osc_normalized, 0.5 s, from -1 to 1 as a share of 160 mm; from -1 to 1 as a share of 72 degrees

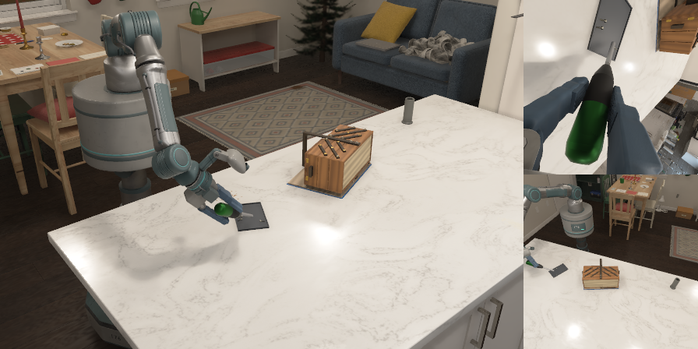R 597 -374 882, 49 47 -73, 61 41 68, 36. Base. Camera 1124 -1556 1674, -31 83 -47, 94 35 -1

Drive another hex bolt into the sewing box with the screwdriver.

[-0.267, -0.070, -0.168, 0.199, 0.168, -0.363, 1.00, 0.000, 0.000, 0.000]
